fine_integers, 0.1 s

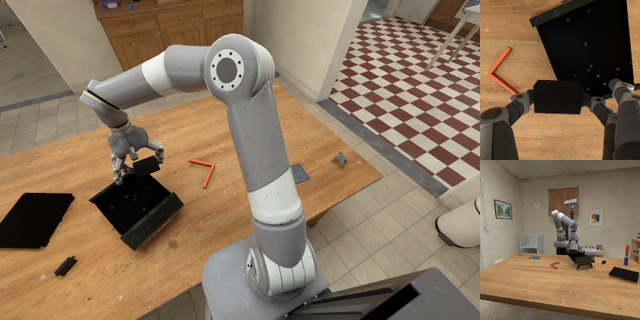R 557 259 192, -2 0 -100, -4 100 1, 75, tips 0 -54 176, 30 95 176, 0 45 178, -30 95 176. Base. Camera 9 125 781, 56 -26 -79, -42 -91 0
55682,25856,19245,661,-31247,-81,7493,0,-5361,17578,3034,9484,17623,0,4462,17785,-3034,9481,17625,0,0,0

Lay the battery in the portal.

52777,28699,18772,3106,-31087,-205,5995,0,-3301,17309,3034,9404,17581,0,1309,17067,-3034,9402,17584,24,0,1
